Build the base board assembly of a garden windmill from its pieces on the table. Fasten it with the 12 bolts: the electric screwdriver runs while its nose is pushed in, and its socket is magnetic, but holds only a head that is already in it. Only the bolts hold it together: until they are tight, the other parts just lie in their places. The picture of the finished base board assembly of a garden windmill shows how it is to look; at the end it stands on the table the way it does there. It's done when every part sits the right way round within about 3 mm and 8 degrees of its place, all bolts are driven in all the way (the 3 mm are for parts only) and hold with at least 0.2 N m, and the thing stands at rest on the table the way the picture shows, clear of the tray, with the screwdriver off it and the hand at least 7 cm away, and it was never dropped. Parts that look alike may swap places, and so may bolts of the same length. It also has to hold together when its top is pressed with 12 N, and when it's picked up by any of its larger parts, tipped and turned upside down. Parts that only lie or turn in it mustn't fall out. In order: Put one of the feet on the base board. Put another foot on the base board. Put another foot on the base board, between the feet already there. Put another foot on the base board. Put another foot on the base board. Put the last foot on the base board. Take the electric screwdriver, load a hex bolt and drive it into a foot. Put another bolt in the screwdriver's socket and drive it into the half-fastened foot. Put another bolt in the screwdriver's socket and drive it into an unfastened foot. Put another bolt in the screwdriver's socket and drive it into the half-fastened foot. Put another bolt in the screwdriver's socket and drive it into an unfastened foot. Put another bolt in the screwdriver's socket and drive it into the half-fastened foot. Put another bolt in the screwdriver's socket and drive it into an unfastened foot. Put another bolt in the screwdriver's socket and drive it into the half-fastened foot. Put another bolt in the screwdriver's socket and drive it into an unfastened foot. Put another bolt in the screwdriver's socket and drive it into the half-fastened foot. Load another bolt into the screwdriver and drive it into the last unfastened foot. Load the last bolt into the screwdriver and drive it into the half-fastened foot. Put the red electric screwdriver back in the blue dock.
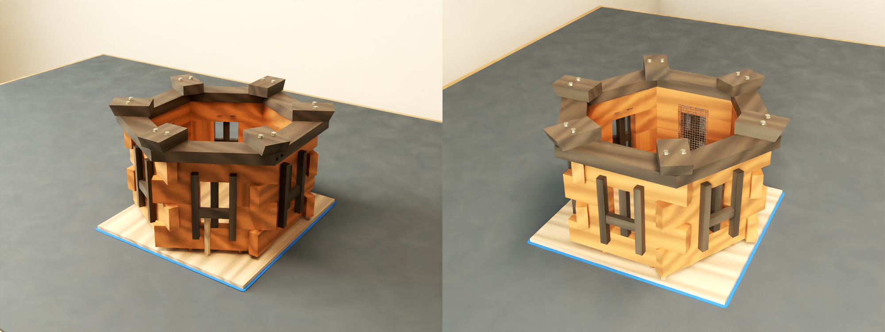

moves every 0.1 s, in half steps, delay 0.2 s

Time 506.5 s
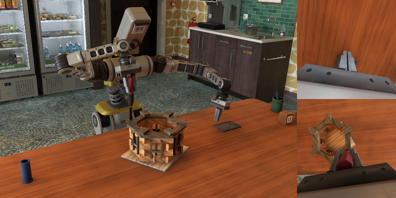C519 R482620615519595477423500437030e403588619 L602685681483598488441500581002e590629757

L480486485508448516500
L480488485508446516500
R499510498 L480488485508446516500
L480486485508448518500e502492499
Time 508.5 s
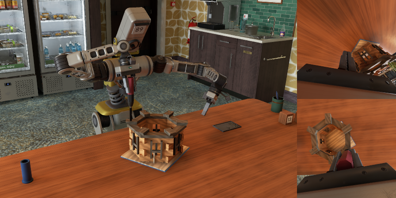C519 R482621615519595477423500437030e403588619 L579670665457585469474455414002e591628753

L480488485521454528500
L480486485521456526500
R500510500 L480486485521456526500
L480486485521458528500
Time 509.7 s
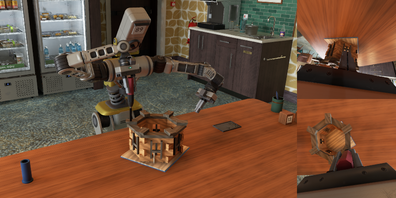C519 R482621615519595476423500437030e403588619 L568663658447575461558500419002e591628751

hold
hold
hold
hold
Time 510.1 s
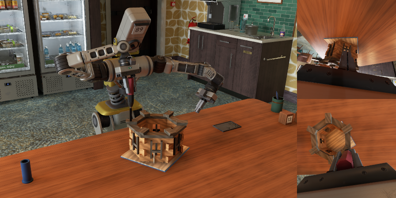C519 R482621615519595477423500436030e403588619 L568663658447575461558499419002e592628751

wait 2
R500506500
R500502500
R500494500
R503484501502500499500
R512476503505502496500
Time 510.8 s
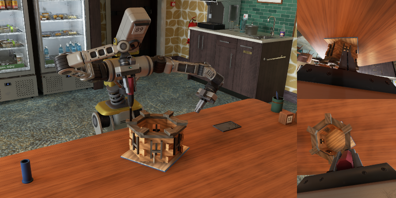C519 R482621615519595477423500437030e403588619 L568663658447575461558499419002e591628751

R524464509507504490500
R537468514509506487500
R550476517512508483500e526486499
R558486522514508483500
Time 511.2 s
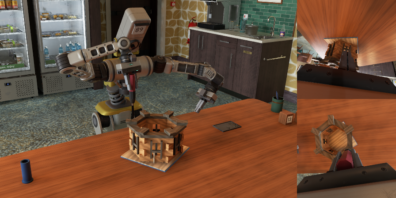C519 R484616615522595479422504438030e405587619 L568663658447575461558499419002e592628751

R561490523513508481500
R563496522515508480500
R565502523518508481500
R565508523518508481500
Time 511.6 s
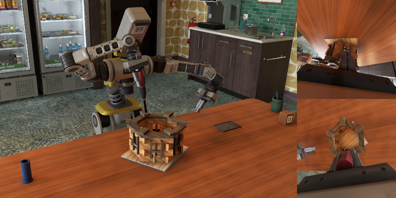C519 R497612620533593487420521444030e411585618 L568663658447575461558499419002e592627751

R565512523518508481500e528508494
R566516525518508481500
R566518525518508481500
R564524525518508483500
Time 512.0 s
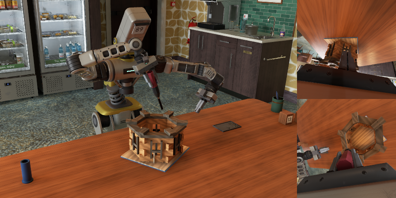C519 R512614624546589497421539453030e418587616 L568663658447575461558499419002e591627751

R564528525518508483500
R564532525518508483500
R564536525518506483500
R560536525515504484500
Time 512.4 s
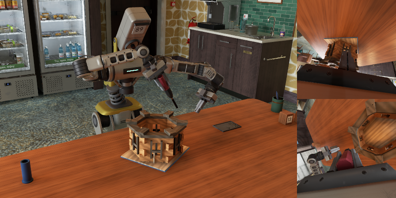C519 R526620630558582505425555465030e426592614 L568663658447575461558499419002e591627751

R551534525512504488500e530518499
R538528520509504491500
R526520512
R515512509501500497500
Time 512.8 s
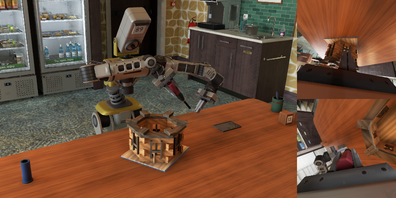C519 R540628636566574512430567475030e434597613 L568663658447575461558499419002e591627751

R507508506
hold
hold
hold
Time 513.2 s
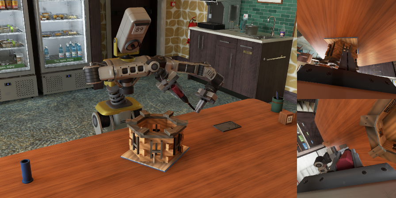C519 R544631638568572513431569477030e437599613 L568663658447575461558499419002e591627751

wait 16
L498498501
L497496499
L497496499
L497496497
R498498501503502501500 L497496497500498500500
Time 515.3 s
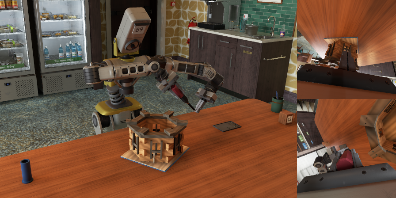C519 R544632638568572513431569477030e437599613 L568663658447575461558499419002e592627751

R498498501509512505500 L498496496
R498500501516520510500 L498496496497498499500
R498500501519522513500 L497498499497498499500
R498500501519522513500 L496500500497498499500
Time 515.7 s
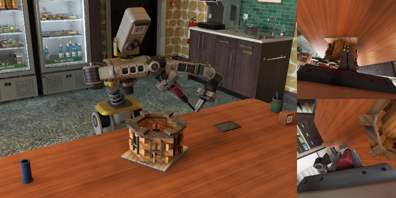C519 R544632638567573512429568482030e437598614 L567662657447575461559499419002e592627750

R498500501518522511500 L496498502497498499500
R498500501518524511500 L499496503497498499500
R500500500519524513500 L500496500497496499500
R500500500516518510500 L500498500
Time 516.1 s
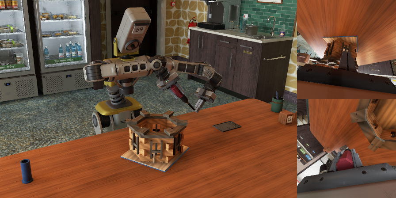C519 R543632638562578512421562504030e439596615 L567662657449575459560497420002e591627751

R500498500500502500500
R500496500487486491500 L499500498502502499500
R502496499483478486500 L499500498503504501500
R502498499483476486500
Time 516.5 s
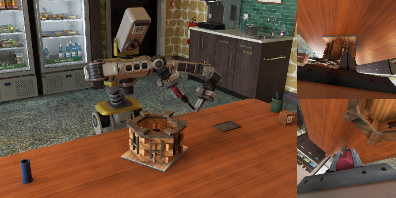C519 R543632638558580513419556518030e441595615 L567661657450575457562496421002e591627752

R501498502483476486500 L500500500501502502500
R501496502483476486500 L498500501501502502500
R501496502483476486500 L500500500503502501500
R503496501483476486500 L500500500503504503500
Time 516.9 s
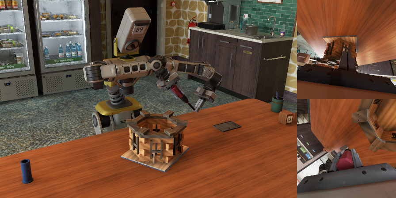C519 R544632638564576512424565496030e439598614 L567662657448575459560498420002e592627751

R501496502483476486500
R501496502483476486500e487506495 L500500500501502502500
R501496502483476486500 L500500500503502501500
R501496502483476486500 L500500500503502501500
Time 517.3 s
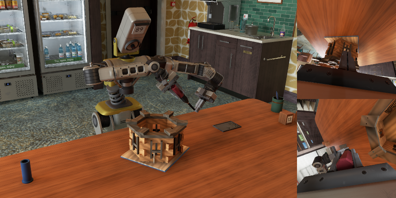C519 R544631638569571513433570473030e437600613 L567662657446575462558500419002e592627750

R499498503483476486500 L500500500503502501500
R499496503483476486500 L500500500501502502500
R499496503483476486500 L500500500501502502500
R501498502483476488500 L500500500503502501500
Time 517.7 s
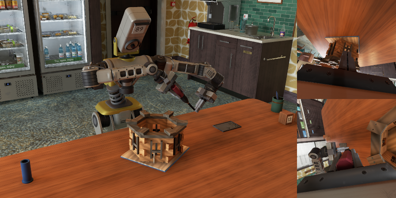C519 R544631638574566516448570452030e434603612 L567662657445575464557502418002e592627748

R501496502483476488500 L500500500503504501500
R499496503483476486500
R499496503484476485500 L500500500503502501500
R499496503485480487500 L501500502503502501500
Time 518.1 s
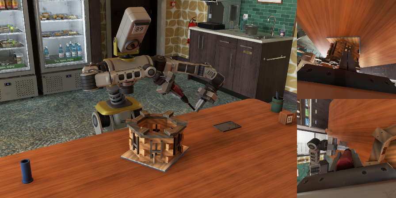C519 R545631638577561520465567434030e433607611 L567662657443575466555504416001e592628747

R499498503492488493500
L500500500
hold
hold
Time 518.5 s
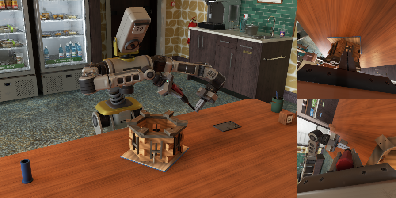C519 R545631639579556525480561423030e432610611 L567662657442575468554505416002e592628746

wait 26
L500500500500500500515
L500502500500500500510
hold
L500500500
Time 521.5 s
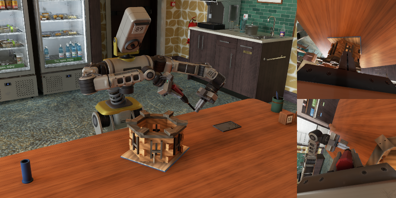C519 R545631639579556525480561423030e432610611 L567662657442575468554505416013e592628746

R500496500499500498500
L503496501
R500498500 L506492504
R497496497500500500500 L514490511499504498500
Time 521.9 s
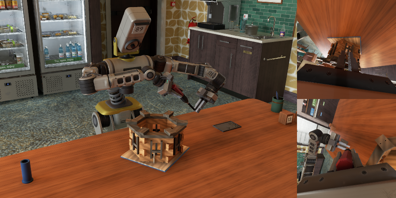C519 R545630639579556525481561423030e432610611 L567662657442575468554505416012e592628746

R493492494 L525490517497508493500
R485482487498502505500 L538496525493516485500
R474474477496504511500 L549504530490526478500
R464464466495506513500 L556514536487534473500
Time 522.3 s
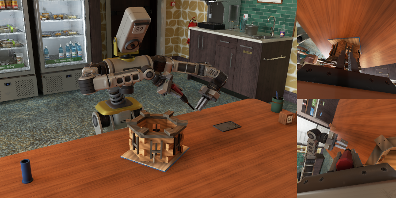C519 R544630638578557525480561423030e431610611 L571660660444577469550502413012e592627747

R456458456494506516500 L559522541488538468500
R452456452491506519500 L559530541488540468500
R451456450492508521500 L560534541490542469500
R451460450492508521500e483456510 L560536541492546468500
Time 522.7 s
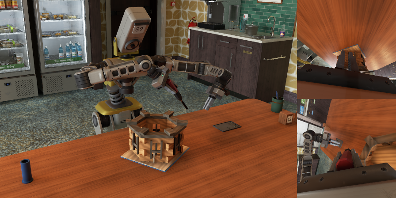C519 R535622630571567519470554421030e427604611 L584663668454585475524485404012e592626750

R450464448489510520500 L558534540492546468500
R450466448489510520500 L559536541494546472500
R452468452489508520500 L558538540496548473500
R453472451489510520500 L554542537498548472500
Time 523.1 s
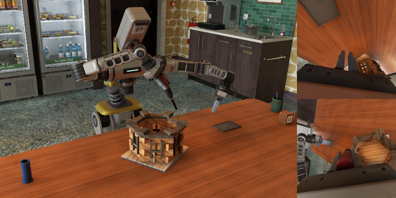C519 R524613618560579509457542420030e423595613 L597671677467593482486477404012e591626754

R453476451489510520500 L554544537499548474500
R453480451489510520500 L554546537502548475500
R453484451489510520500 L552546536502548475500
R453488451487510519500 L548546533503548477500
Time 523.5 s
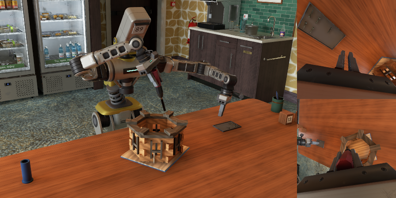C519 R513607608547588499446528421030e422589615 L610681685481598491448482416012e591626756

R453492451487510519500 L545548532506544480500e499500503
R456500452489510518500 L538546525506536484500
R460506457490508516500 L527540516504528489500
R467512467491506513500 L513530509503516492500
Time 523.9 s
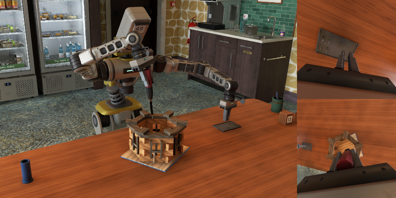C519 R503605597533594488436512424030e421585617 L620691692495600498421495439012e590627757

R476514476493506510500 L506518504500506496500
R485514487496504506500 L501508502
R493512494 L501504502500500500500
R497506499498500501500
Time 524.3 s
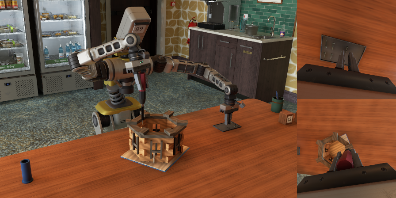C519 R496609590523595481432502427030e419585617 L623697694500600499414500448012e590628757

R500500500 L500500500
hold
hold
hold
hold
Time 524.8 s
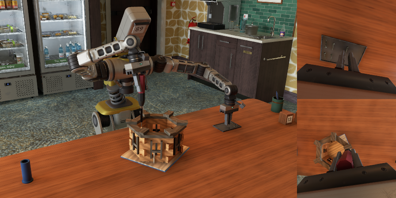C519 R496610590522595480432500427030e419585617 L623697694500600500415500448012e590628757

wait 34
R500500500 L500502500
R498504501 L500508500
R499510503e497498503 L500516500
R501512502 L500518500
R501510502 L500516500
R498508501 L502512499
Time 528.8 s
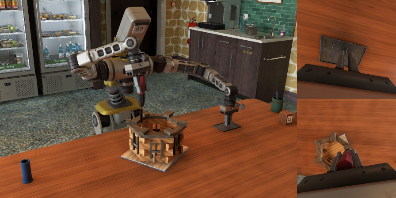C519 R496612590522595480432500427030e418585617 L623699694500600500415500448012e590629757

R498506501501502502500 L501510502
R500504500500508500500 L501510502
R500502500500514500500 L500508500
R497500499500516500500
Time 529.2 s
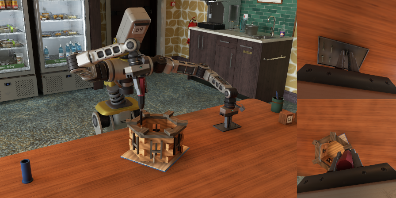C519 R495614590522595480432500427030e418586617 L623702694500600500415500448012e590631756

R500500500500514500500
R502500499500514500500
R500498500500516500500
R500498500500516500500
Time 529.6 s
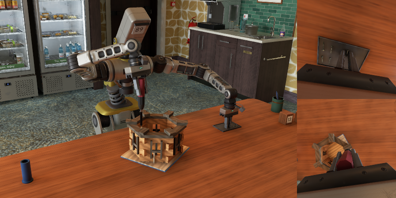C519 R495615590520595477424500435030e418586617 L624703694500600500415500448012e590631756

R499498503500516500500
R496498502500516500500
R496498502500514500500
R497498499500514500500
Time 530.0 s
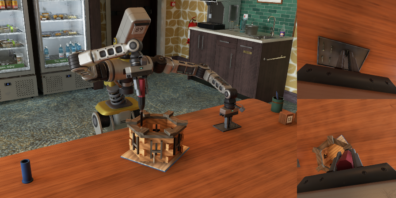C519 R495615590517595475417500445030e419585617 L624703694500600500415500448012e590631756

R498498496500516500500
R501500497500516500500
R502502499500512500500
R501502502500506500500
